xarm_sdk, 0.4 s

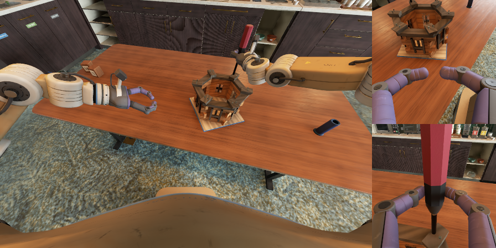R 717 -264 300, 98 -7 -18, -7 -100 -2, 23, tips 0 -19 145, 0 20 146. L 422 113 268, 36 -79 -50, -91 -41 0, 15, tips 0 16 130, 0 -15 130. Base. Head 0 55. Camera 93 1 593, 57 0 -82, 0 -100 0
right.set_servo_cartesian([717.0, -264.0, 300.3, -173.4, -79.4, -10.6])
right.set_gripper_position(153)
right.move_thumb(0.0, -19.2, 145.0)
right.move_index(0.0, 20.2, 146.4)
left.set_servo_cartesian([421.7, 112.8, 268.5, 179.8, -60.0, -65.5])
left.set_gripper_position(99)
left.move_thumb(0.0, 16.0, 130.0)
left.move_index(0.0, -15.3, 130.4)
base.move(0.0, 0.0, 0.0)
head.move(0.0, 55.1)

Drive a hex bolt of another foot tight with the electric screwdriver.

right.set_servo_cartesian([718.5, -262.0, 339.2, -175.0, -78.8, -6.9])
right.set_gripper_position(54)
right.move_thumb(0.0, 4.7, 134.1)
right.move_index(0.0, -18.8, 124.4)
left.set_servo_cartesian([422.5, 112.1, 268.2, 179.8, -60.0, -65.6])
left.move_index(0.0, -15.4, 130.3)
head.move(0.1, 55.1)
